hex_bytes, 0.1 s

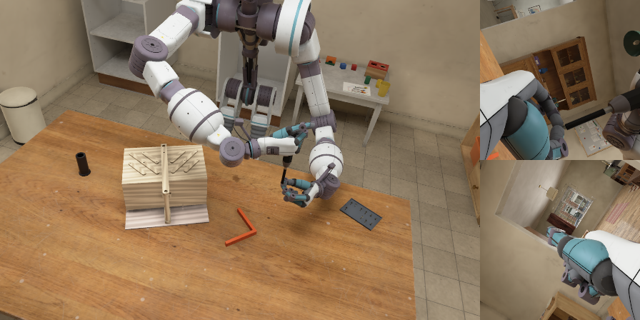R 267 709 1001, 65 -10 75, 75 -7 -66, 0, tips 86 116 98, 32 53 85, 7 45 71. L 220 924 939, -95 -31 3, 3 3 100, 0, tips 24 -50 133, 28 -66 135, 9 -56 79. Base. Camera 1150, 6 65 75, 100 -8 0

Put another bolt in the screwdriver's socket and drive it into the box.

7FF7FF80C800800800FFF8008008008008008008008008008037FC801800800800FFF800800800800800800800800800800800800
